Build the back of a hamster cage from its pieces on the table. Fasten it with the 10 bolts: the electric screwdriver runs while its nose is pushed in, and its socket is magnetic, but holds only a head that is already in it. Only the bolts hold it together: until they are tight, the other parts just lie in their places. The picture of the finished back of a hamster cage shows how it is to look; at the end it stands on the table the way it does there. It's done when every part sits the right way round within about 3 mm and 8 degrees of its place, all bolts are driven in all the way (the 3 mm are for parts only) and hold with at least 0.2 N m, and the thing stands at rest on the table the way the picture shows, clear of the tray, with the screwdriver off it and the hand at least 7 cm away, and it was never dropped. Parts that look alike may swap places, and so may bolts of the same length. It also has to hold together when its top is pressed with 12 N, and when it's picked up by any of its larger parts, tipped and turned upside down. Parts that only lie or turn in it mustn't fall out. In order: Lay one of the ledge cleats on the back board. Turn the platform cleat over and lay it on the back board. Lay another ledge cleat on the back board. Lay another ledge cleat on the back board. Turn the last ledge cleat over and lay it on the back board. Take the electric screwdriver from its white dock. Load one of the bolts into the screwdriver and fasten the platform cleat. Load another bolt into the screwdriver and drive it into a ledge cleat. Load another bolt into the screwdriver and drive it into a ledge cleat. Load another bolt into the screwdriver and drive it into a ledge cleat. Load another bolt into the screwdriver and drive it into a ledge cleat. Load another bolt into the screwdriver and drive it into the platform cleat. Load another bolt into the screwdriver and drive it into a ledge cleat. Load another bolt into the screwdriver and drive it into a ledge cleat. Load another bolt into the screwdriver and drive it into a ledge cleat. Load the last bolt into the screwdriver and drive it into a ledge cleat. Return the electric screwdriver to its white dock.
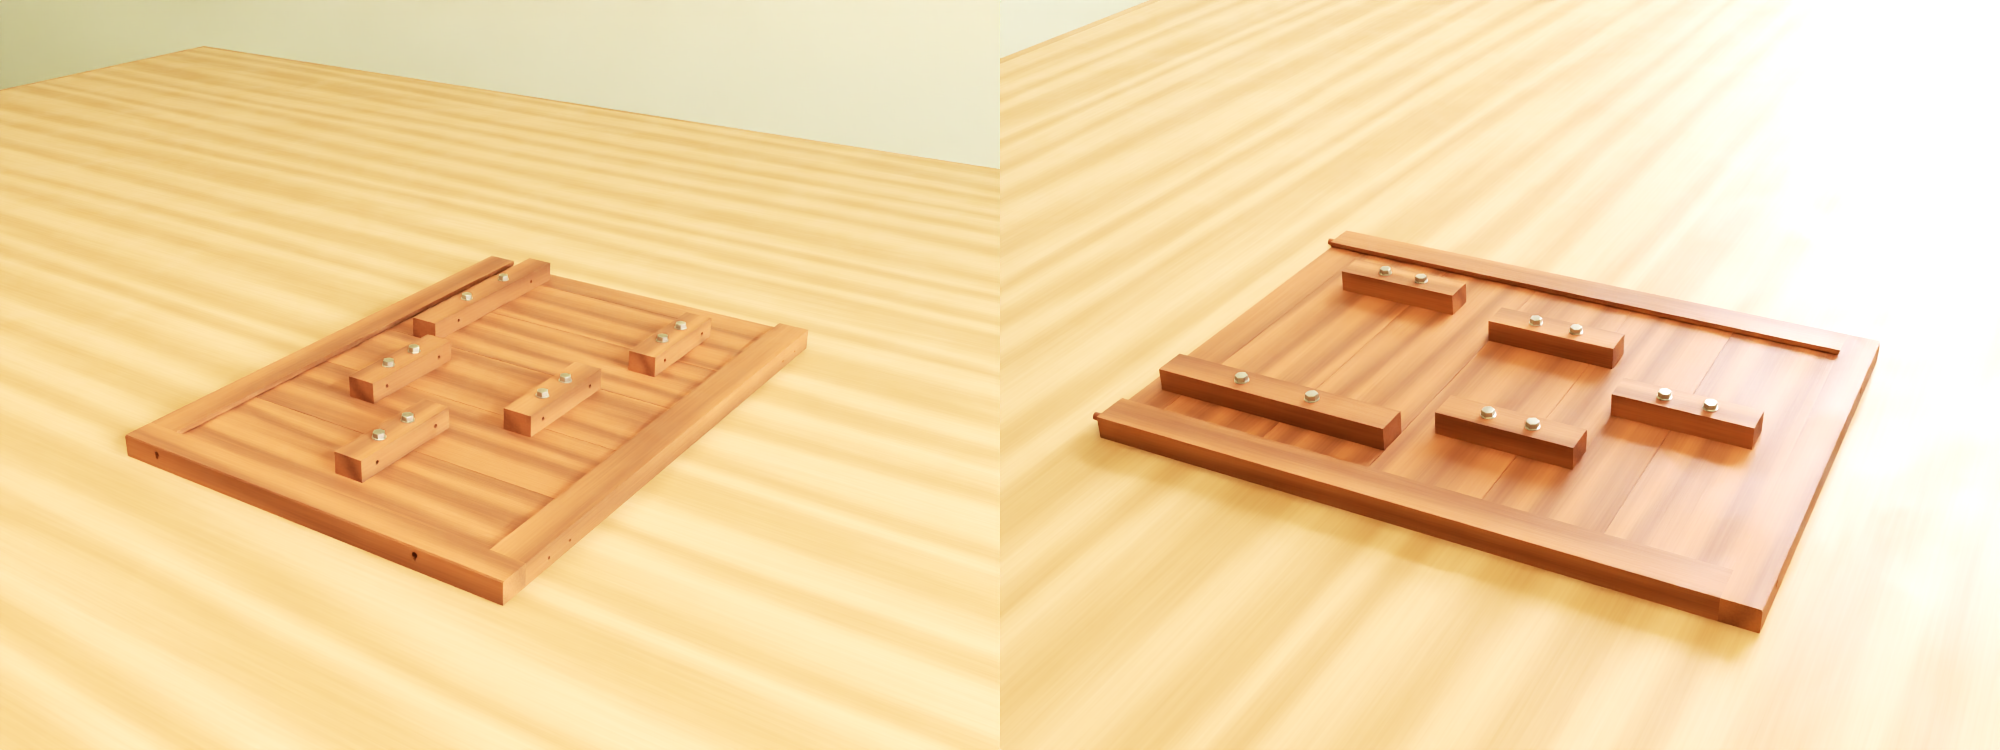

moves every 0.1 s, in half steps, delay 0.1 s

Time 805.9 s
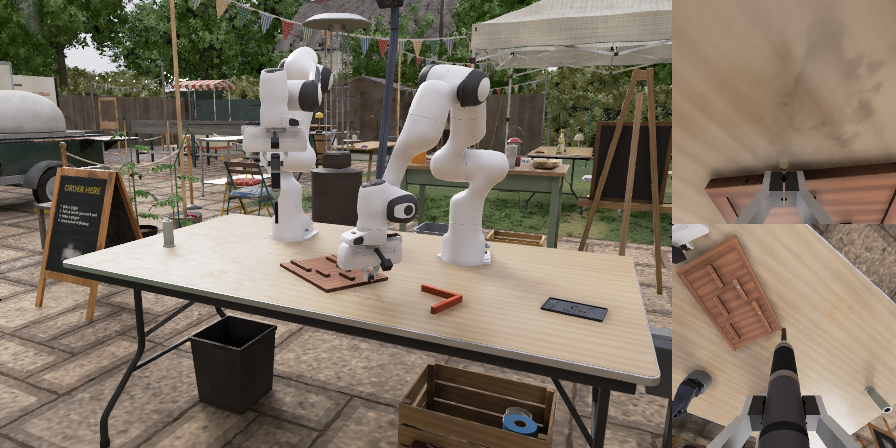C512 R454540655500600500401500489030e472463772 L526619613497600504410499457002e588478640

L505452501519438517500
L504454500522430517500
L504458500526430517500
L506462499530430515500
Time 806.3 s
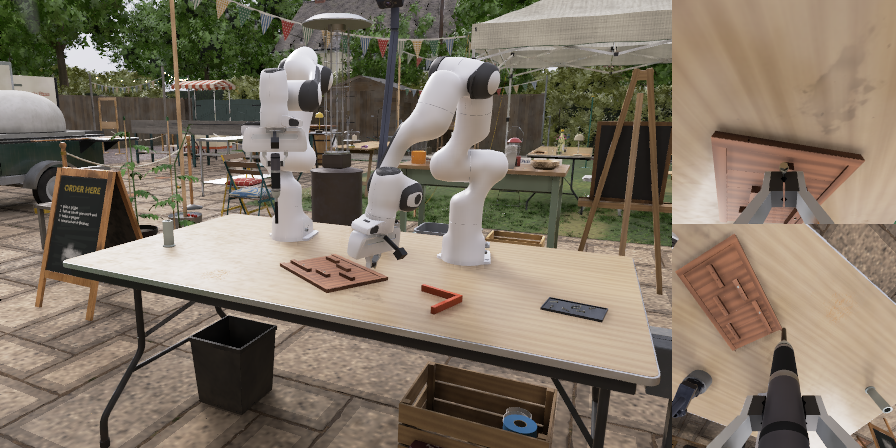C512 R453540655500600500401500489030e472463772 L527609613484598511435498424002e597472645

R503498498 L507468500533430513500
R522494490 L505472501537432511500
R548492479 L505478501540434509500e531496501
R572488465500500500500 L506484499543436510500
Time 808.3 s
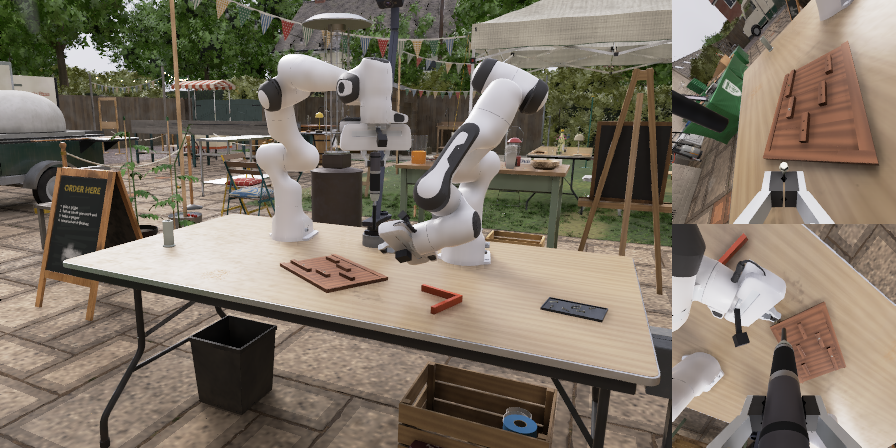C512 R530538616500600500401500490030e460480713 L534597613415530544553554566002e629482630

R502504499 L507500500574484492500
L499498505568488493500
L488496511557492495500e515532475
L479494512533496497500
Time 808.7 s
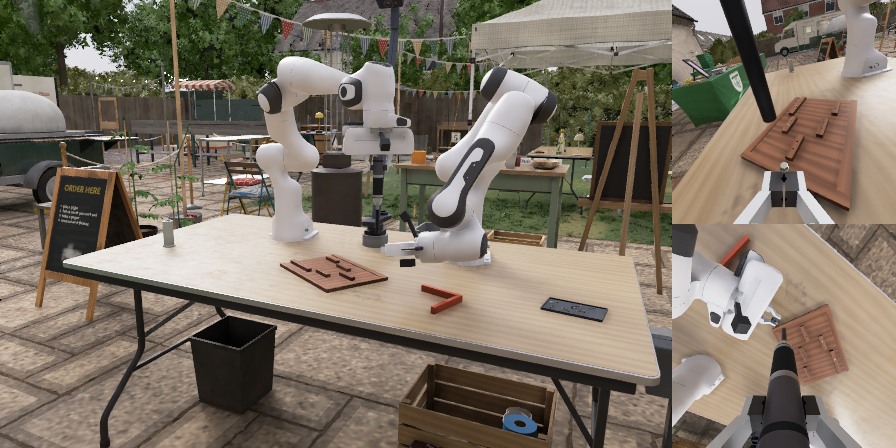C512 R531539616501600499401501490030e459481712 L535597614412514545547514587002e632487625

L477492511
L482494508
hold
hold
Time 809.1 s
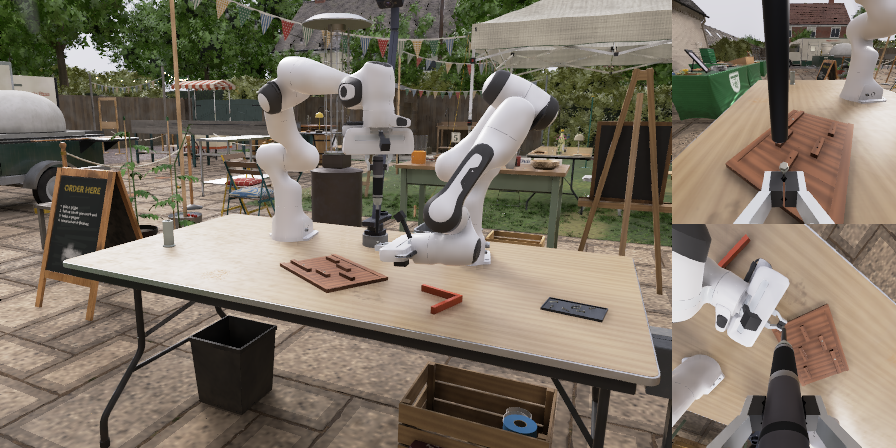C512 R531539616501600499401501490030e459481712 L531595616411508545545501589002e632490623

hold
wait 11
R498506501
R498520504
R499530505
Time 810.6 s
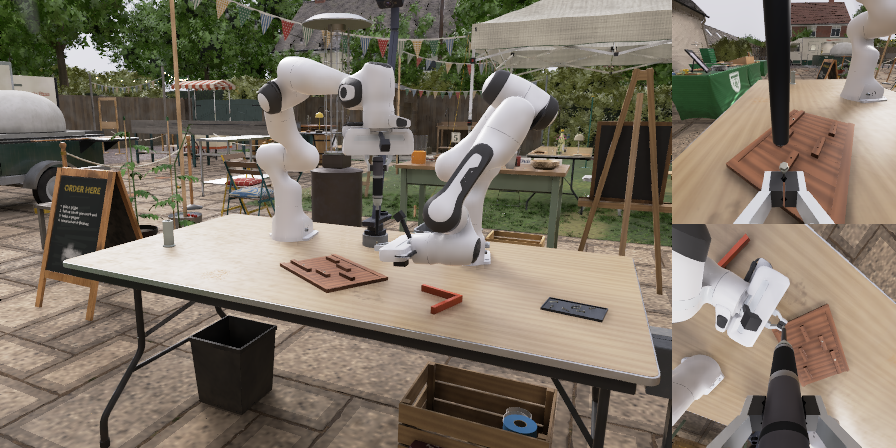C512 R531540616501600499401501490030e459480712 L531595616411508545545501589002e632490623

R500526504 L500500500502500499500
R499516503
R498510501
R500506500
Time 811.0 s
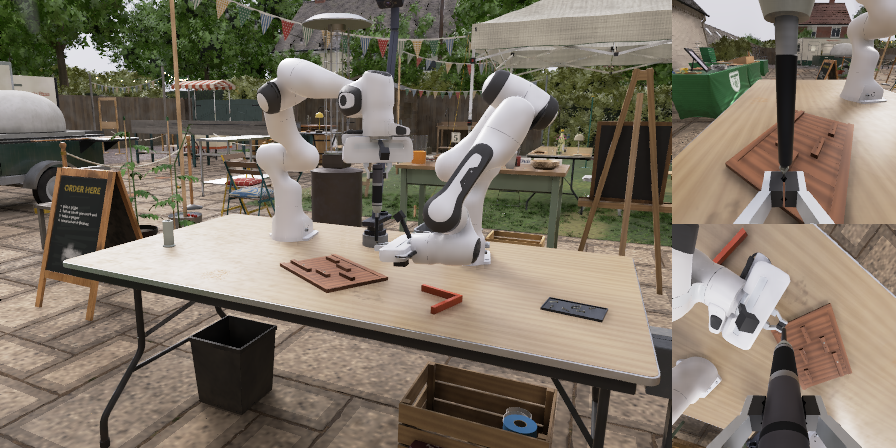C512 R531545617501600499401501490030e459480712 L531595616411508545545500589002e632490623

L500498500
hold
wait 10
R502504496
R506504494
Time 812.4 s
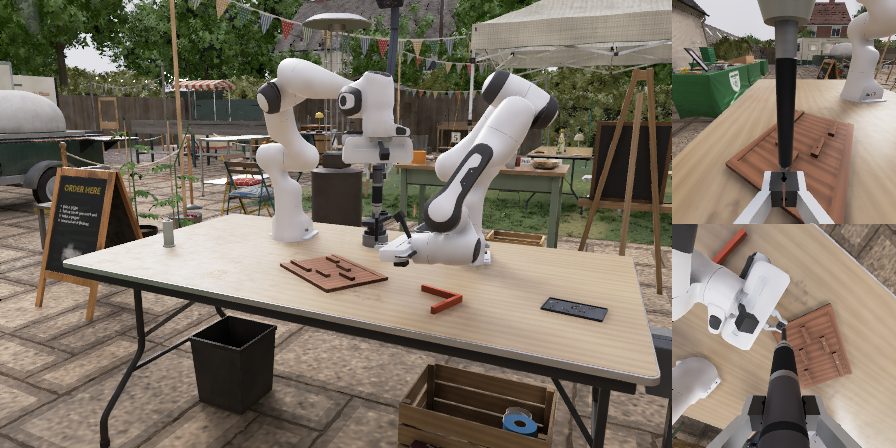C512 R531545617501600499401500490030e459480712 L531596616411509545545500589002e632490623

R506502494500526500500
R503500498500568500500
R500500500499600498500
R498500501499608498500
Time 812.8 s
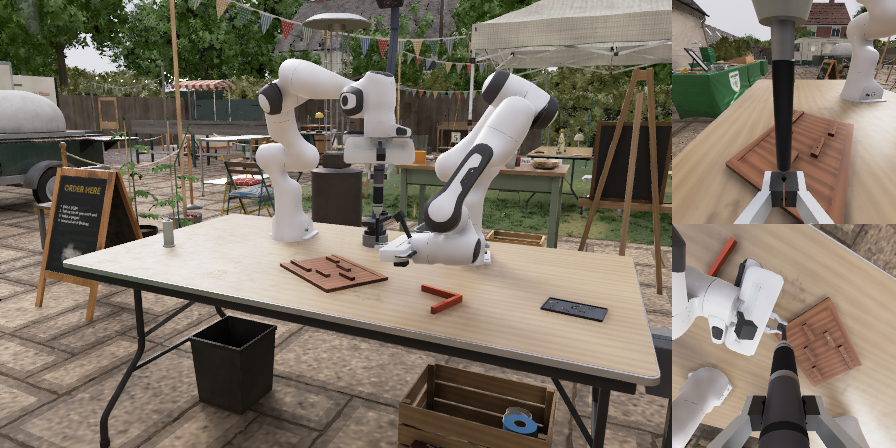C512 R531545616500600500403500523030e461480712 L531595616411509545545500589001e632490623

R498500501499608498500
R501500502498608501500
hold
R502500499498474501500
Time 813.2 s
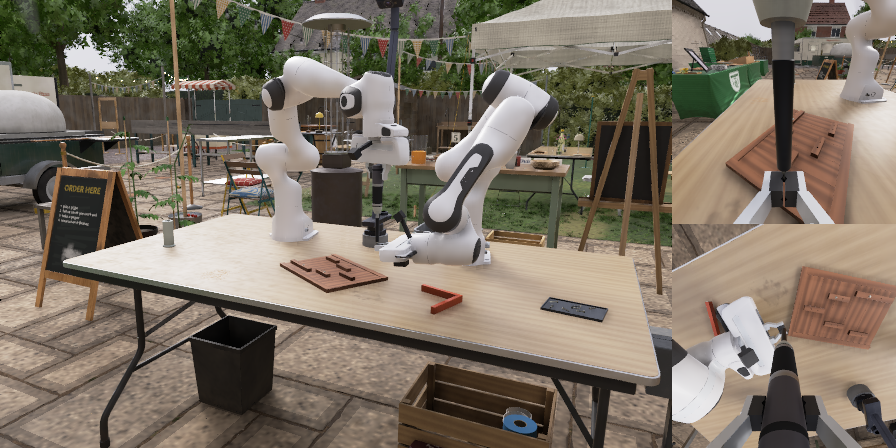C512 R531545616500600499447501585030e464479715 L531595616411508545545500589002e632490623

R499500498500410500500e481508488
R500502500500390500500
R500502500499390498500
R502502499500390500500
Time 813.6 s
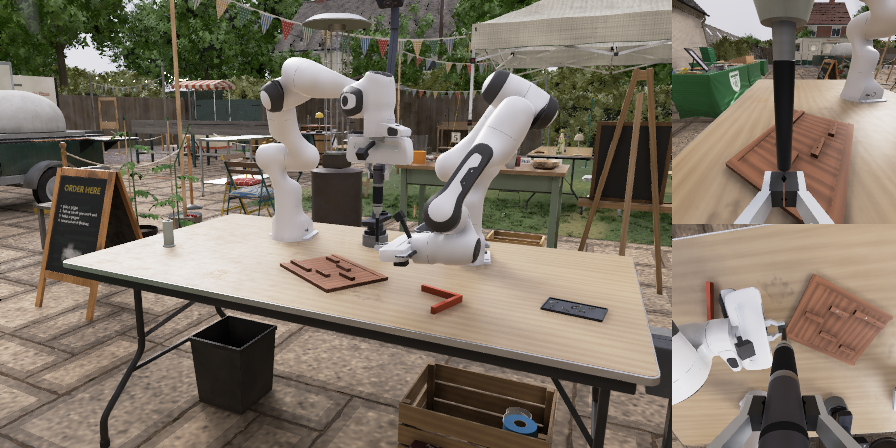C512 R531545616500600499408501538030e461480713 L531595616411509545545500589002e632489623

R501502497500416500500
R499502498499460498500
hold
R500502500500500500500
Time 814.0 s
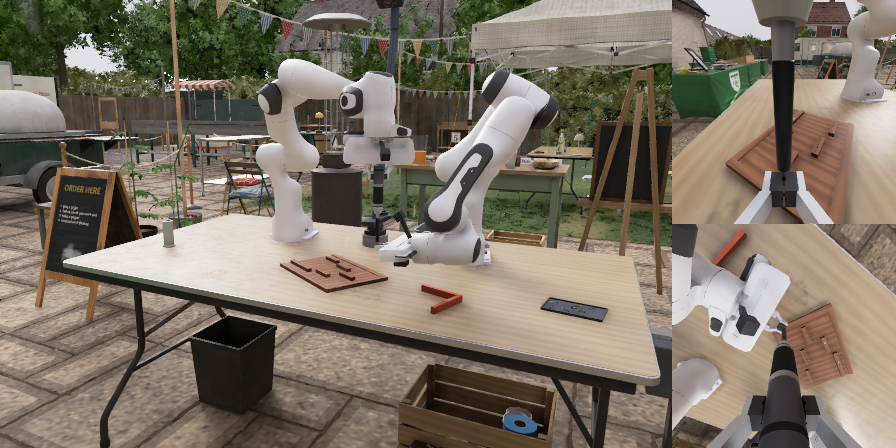C512 R531545616501600500400501490030e459481711 L531596616411509545545500589001e632489623

hold
hold
hold
hold
hold
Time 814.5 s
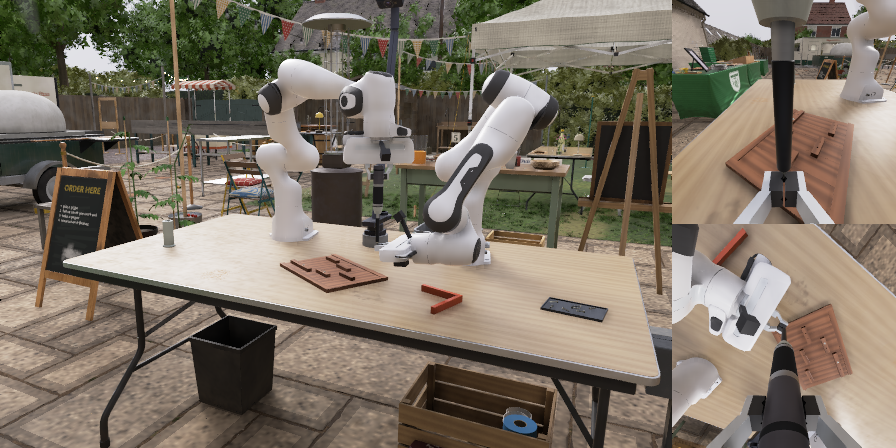C512 R531545616500600500401500490030e459481711 L531595616411509545545500589002e632490623

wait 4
R500500500
hold
R500498500499508498500
R498498501499546498500
R498498501500586500500
R500498500500606500500
R500498500500610500500
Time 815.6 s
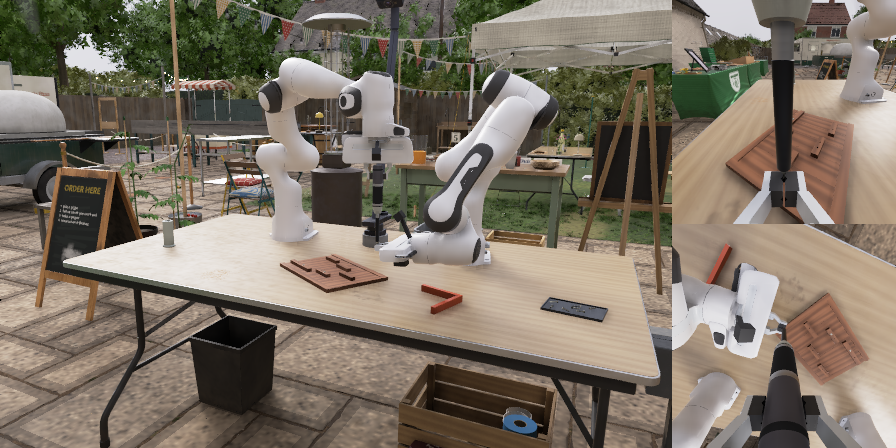C512 R531545616501600500403501523030e461480713 L531595616411508545545500589002e632490623

R500498500500610500500e508496507
R500498500498592501500
R499498498498516501500
R499500498498434501500
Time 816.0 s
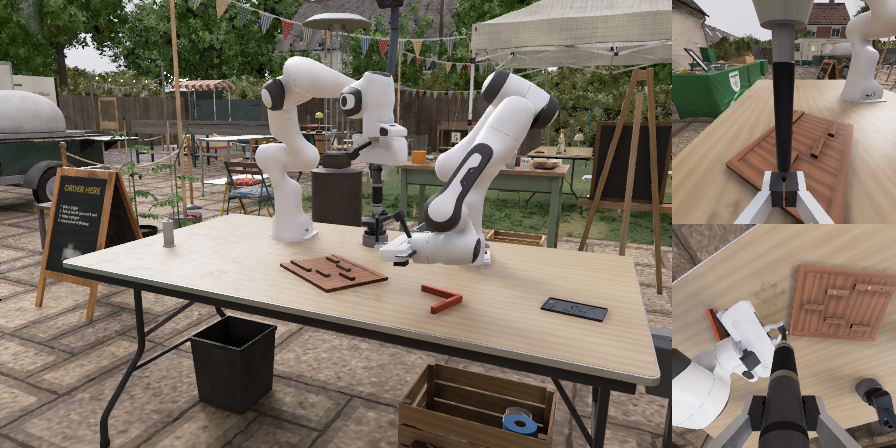C512 R531545616501600499449501586030e463479715 L531595616411508545545500589001e631489623

R501502497500394500500
R502502499498390501500
R503502501498392501500
R502502499498400501500
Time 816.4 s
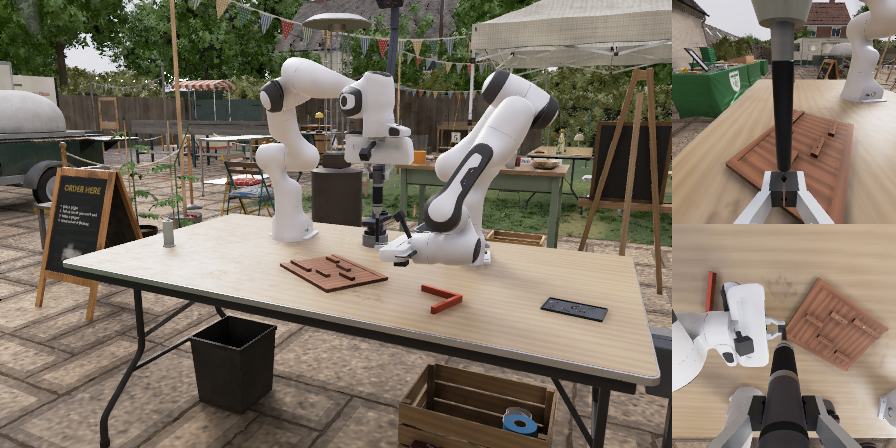C512 R531545616501600500407501537030e461480713 L531595616411509545545500589002e632489623

R500502500500436500500e487508489
hold
R500502500499498498500
hold
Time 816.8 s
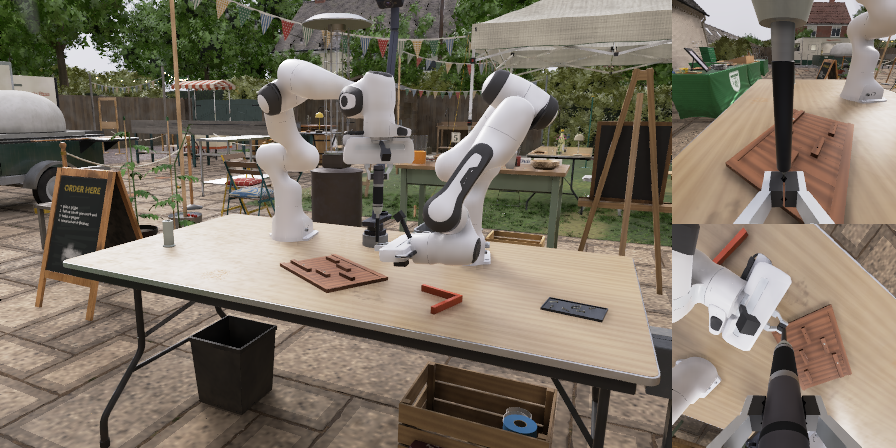C512 R531545616501600500401501489030e459481711 L531595616411509545545500589002e632489623

hold
hold
hold
R500500500
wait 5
R499498498
R499498498500520500500
R499498498500564500500
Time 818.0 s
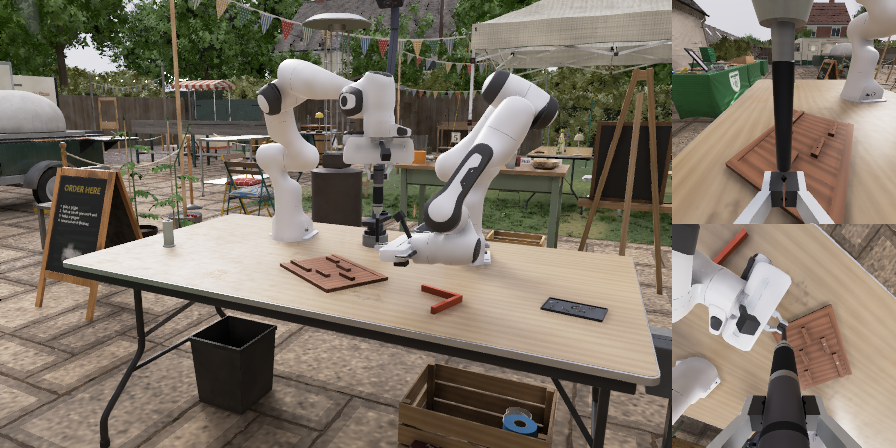C512 R531545616500600500401500489030e459481711 L531595616411508545545500589002e632490623

R500498500498598501500
R500498500498608501500
R500500500498608501500
R498498501498610501500
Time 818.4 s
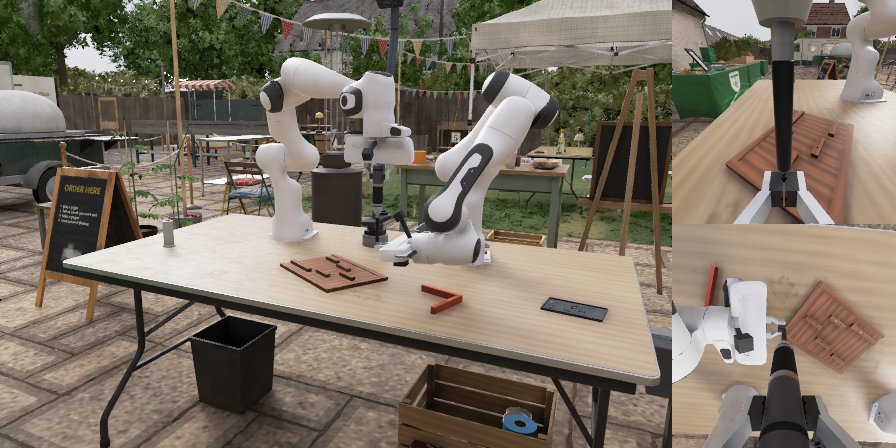C512 R531545616501600500413501549030e462480713 L531595616411508545545500589002e632490623

R500498500498568501500
R500498500498482501500
R499500498498414501500e485506490
R499500498498390501500
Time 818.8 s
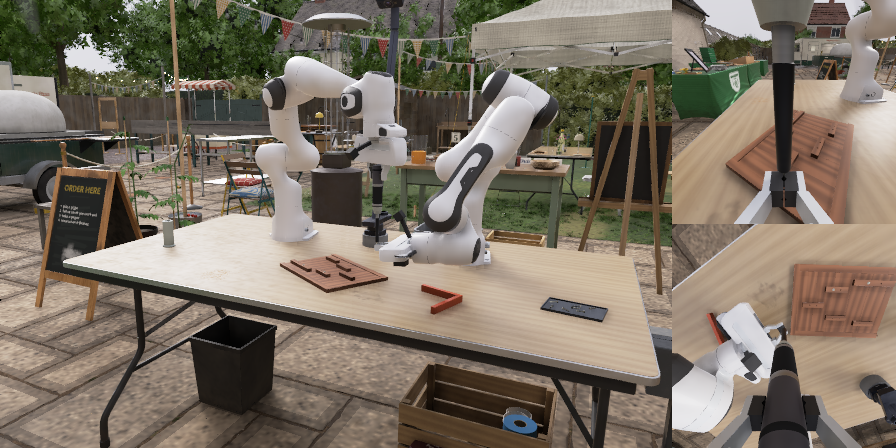C512 R531545616501600499439501579030e464479714 L531595616411508545545500589001e631489623

R499500498500390500500
R500498500498392501500
R500498500498412501500
R500498500500456500500
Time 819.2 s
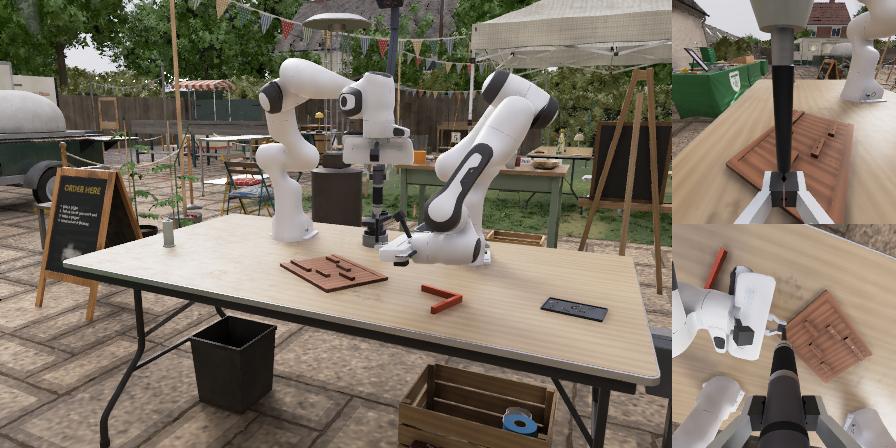C512 R531546616501600500400501509030e460481712 L531595616411509545545500589001e632489623

R499498498499490498500
R500498500
hold
R502498499
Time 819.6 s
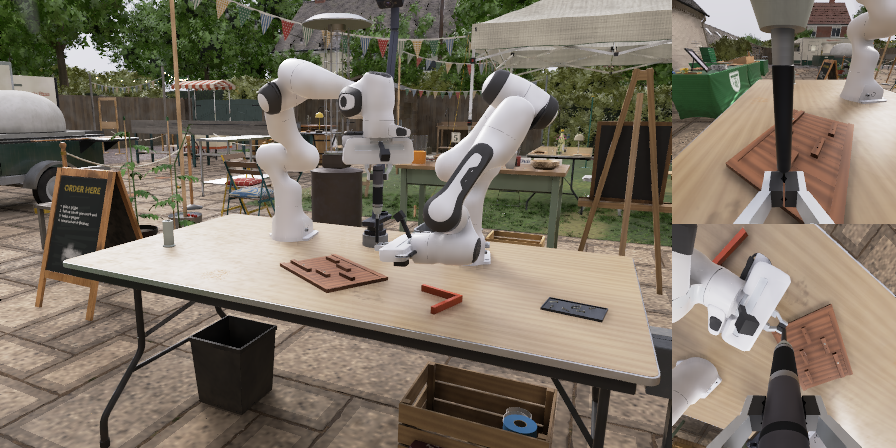C512 R531546616501600500401501490030e459481712 L531595616411509545545500589002e632489623

hold
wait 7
R500490500
R500482500499504498500
R500468500499534498500
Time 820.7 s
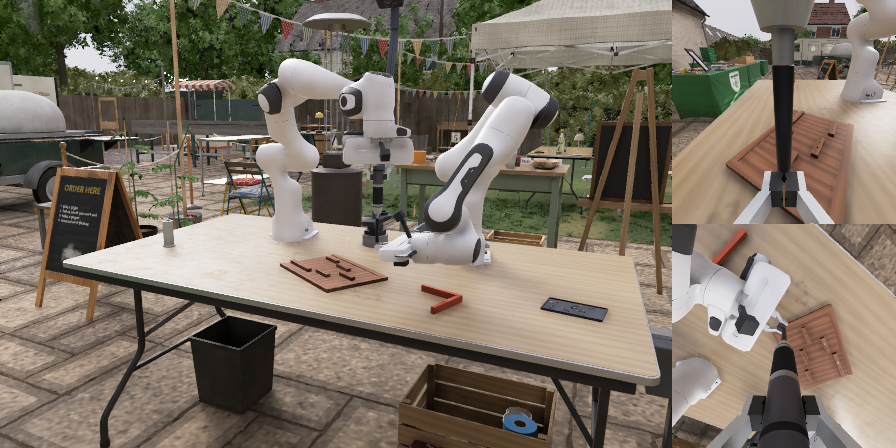C512 R531545616501600500401501490030e460481712 L531595616411508545545500589002e632489623

R500462500498572501500
R501474502500564500500
R503488501500526500500
hold
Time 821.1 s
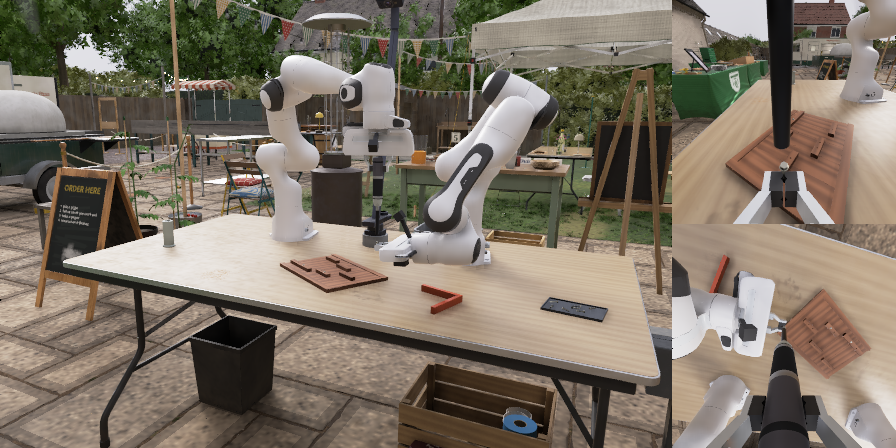C512 R531539616501600499404501527030e462479714 L531595616411508545545500589002e632489623

R500500500
hold
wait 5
R500498500500502500500
hold
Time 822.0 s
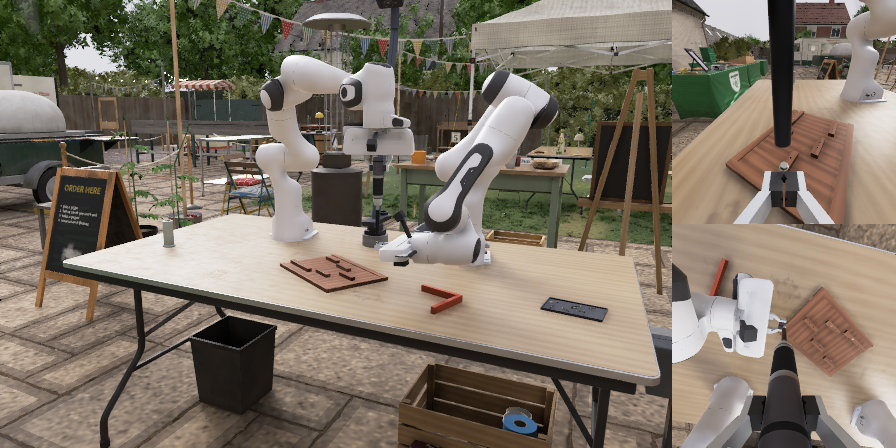C512 R531539616501600499404501528030e462479714 L531595616411508545545500589002e632489623

hold
hold
R500502500e494504494
R498514501
R498526504
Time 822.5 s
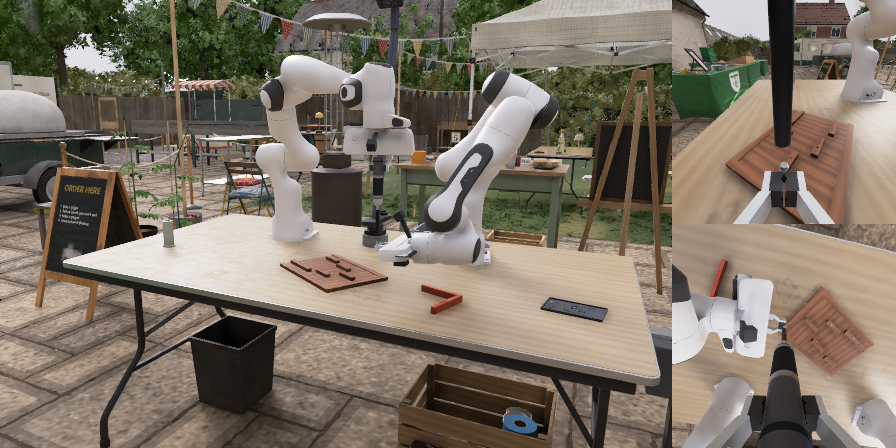C512 R531540616501600499404501528030e461480713 L531595616411509545545500589002e632489623

R499522503
R498516501
R499510498
R499508498
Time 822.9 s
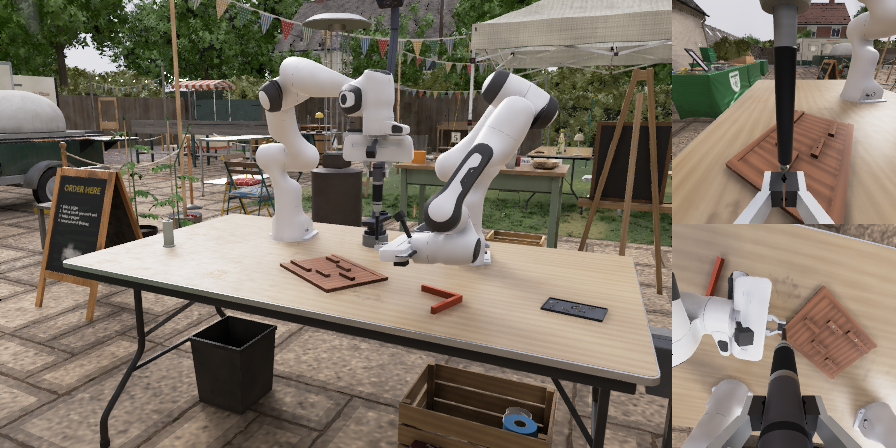C512 R531545616501600499404501528030e460480713 L531595616411508545545500589002e632489623

hold
R501502502
hold
hold
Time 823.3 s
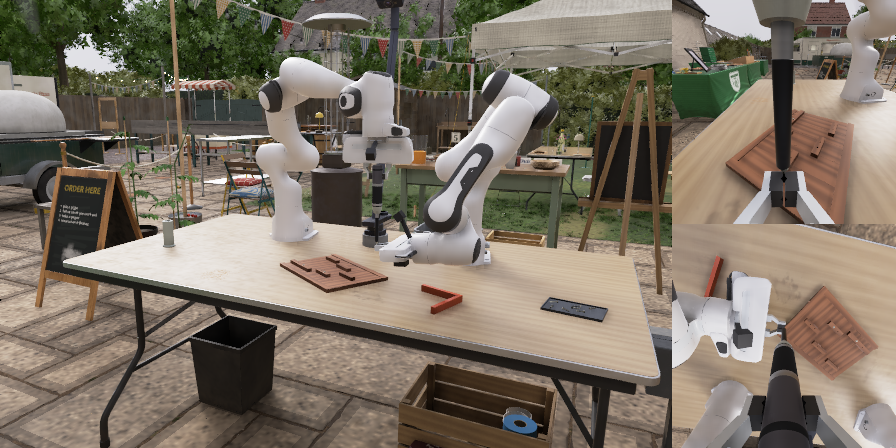C512 R531545616501600499404501528030e460480713 L531595616411509545545500589002e632489623

hold
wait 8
R505502504
R506502503502520499500
R503500501502562499500
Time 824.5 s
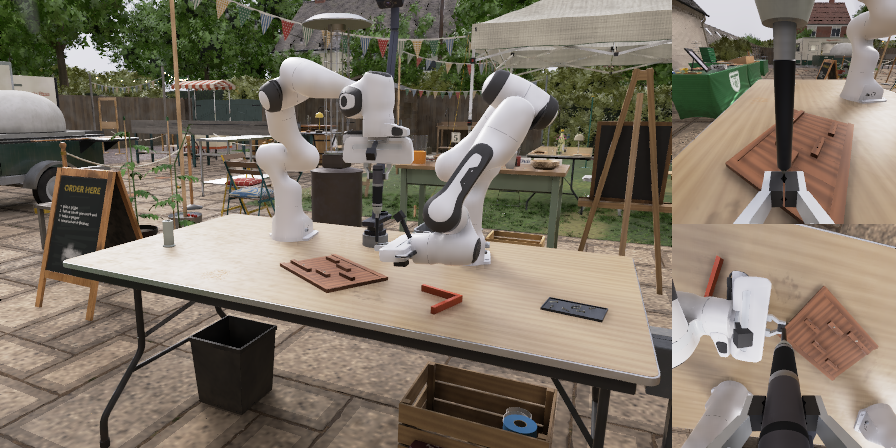C512 R531545617500600499406501533030e461480713 L531595616411509545545500589002e632490623

R500500500501596497500
R500500500501608497500
R503500501502594499500
R502500499500560500500
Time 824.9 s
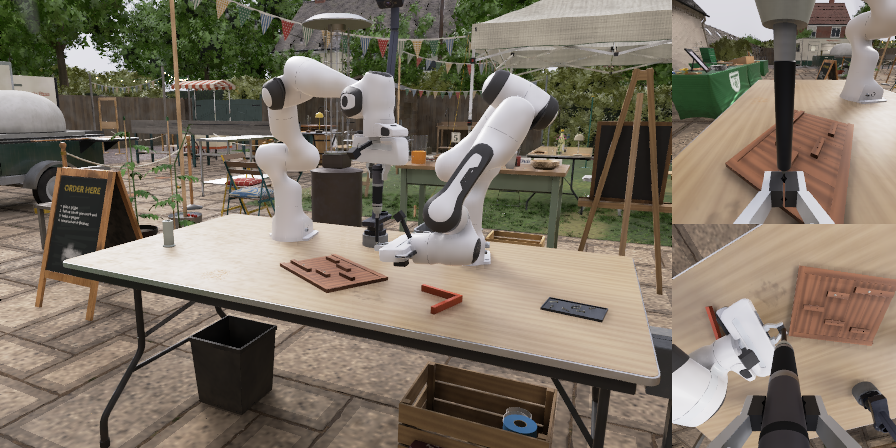C512 R531545616500600499445501584030e463479715 L531595616411508545545500589002e632490623

R502498499500534500500
R502498499502524499500
R502498499502524499500
R500498500501524497500
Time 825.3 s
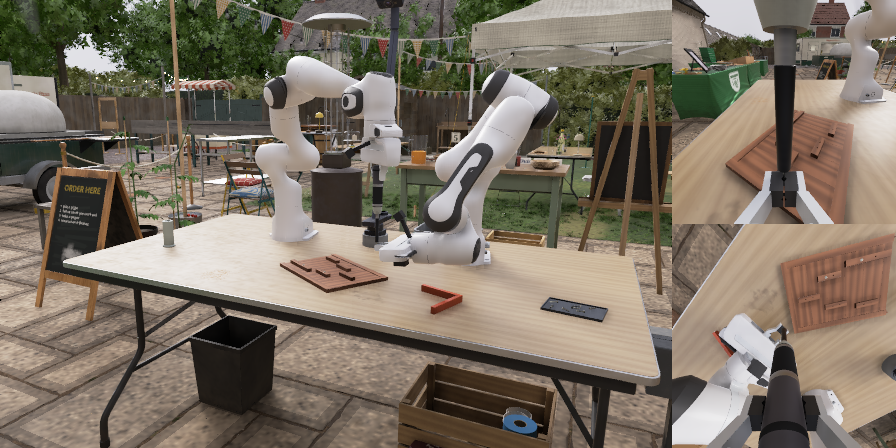C512 R532546616500600499473501596030e465479715 L531595616411509545545500589001e632489623

R500498500499524498500
R501500502500524500500e510498506
R503502501501524502500e535494517
R500498500502494499500e538492522
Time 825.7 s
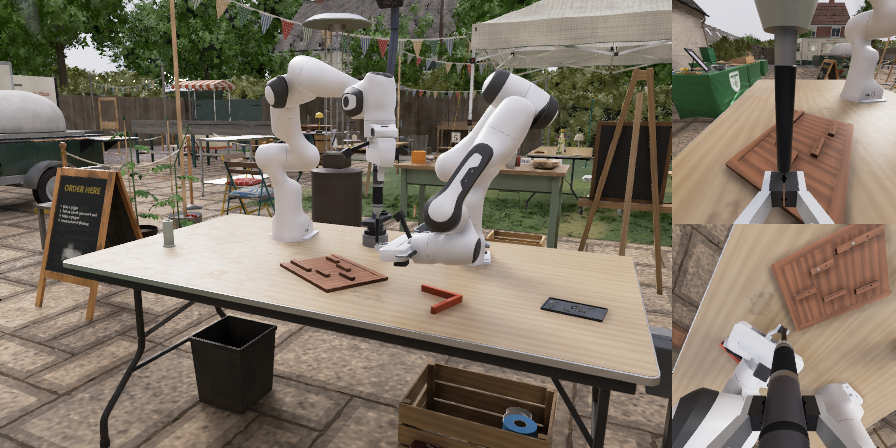C512 R532546616500600499491501600030e468478717 L531596616411509545545500589002e632490623

R500496500500440500500
R501498502499402498500
R501498502500390500500
R498500501502390499500
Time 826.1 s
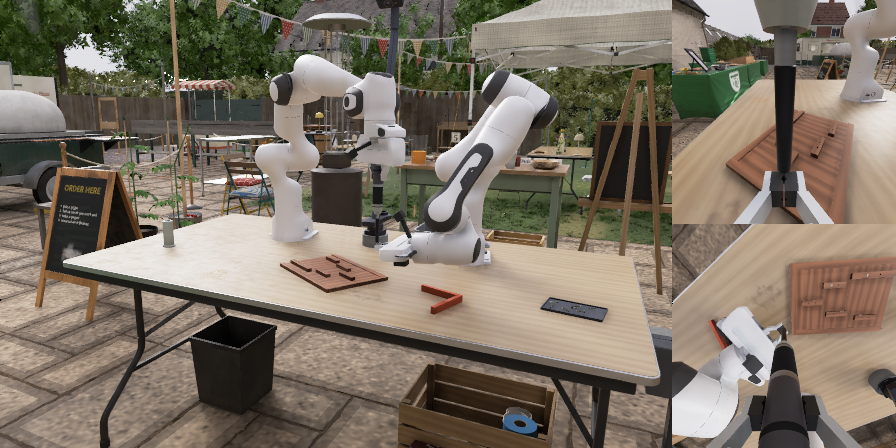C512 R532546616500600499444501583030e470477719 L531595616411509545545500589001e632489623

R497500499502392499500
R497500499502418499500
R500498500502460499500
R501498502
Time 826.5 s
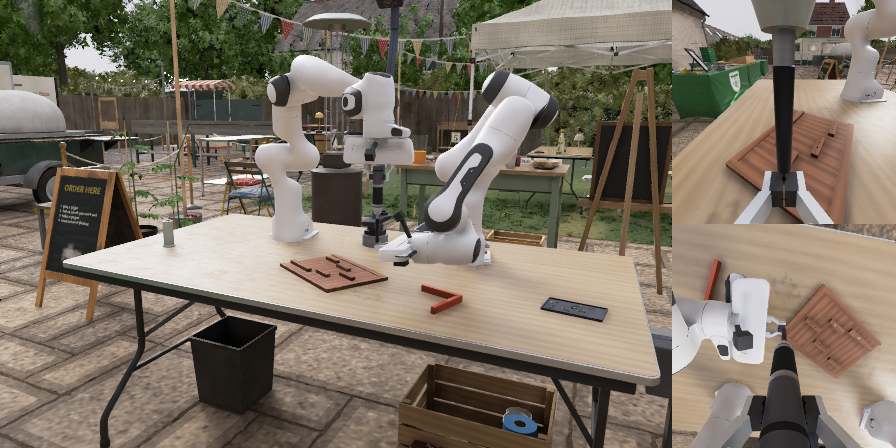C512 R531546616501600499404501529030e468478718 L531595616411509545545500589001e632489623

hold
hold
hold
hold
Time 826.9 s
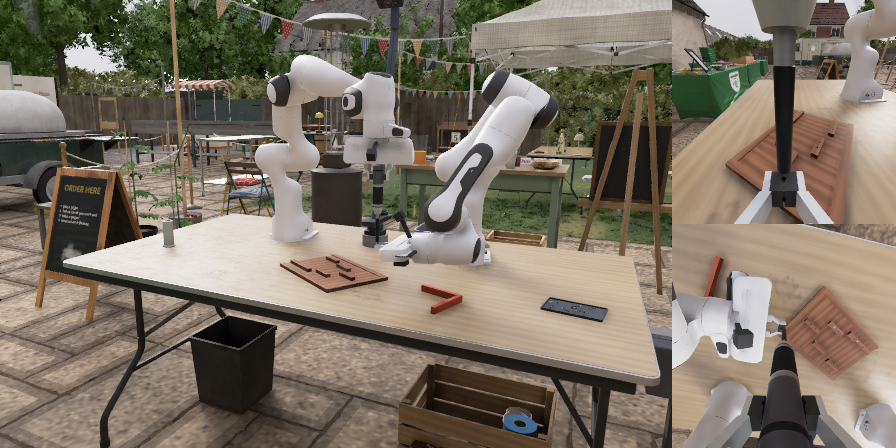C512 R531546616501600499404501529030e468478718 L531595616411508545545500589001e632489623

hold
hold
hold
hold
hold
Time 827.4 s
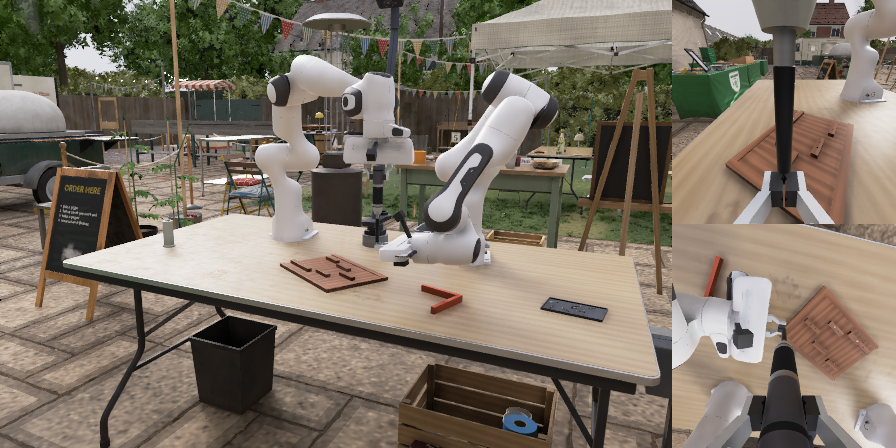C512 R531546616501600499404501529030e468478718 L531595616411509545545500589002e632489623

hold
hold
hold
hold
hold
R500500500
R500502500 L500500500500500500515
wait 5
